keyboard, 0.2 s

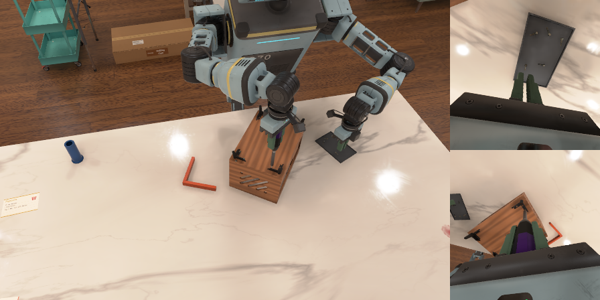R 149 778 692, 1 100 0, -70 1 -72, 29. L 460 1026 885, 0 100 1, 80 -1 60, 8. Base. Camera 1082, -1 76 65, 100 1 0

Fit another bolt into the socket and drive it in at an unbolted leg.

R> a1 f5 s1 x29
